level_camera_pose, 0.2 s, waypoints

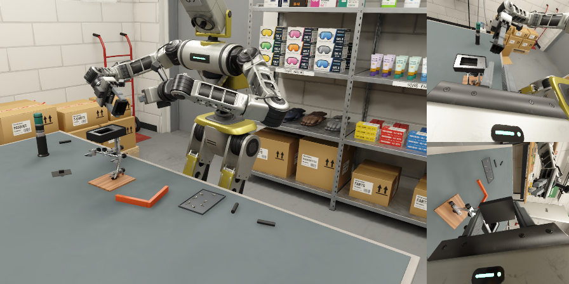R -347 333 1343, 62 43 -65, 40 -89 -21, 63. L -223 270 1215, -65 32 69, 72 -4 70, 18. Base. Camera 595, 1 33 94, 100 -2 0
R413583586562543435540411479063 L444567554435532569572496570018 B500500500

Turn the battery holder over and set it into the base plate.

R420575580566527430525404487055 L444565558432509572573499569018
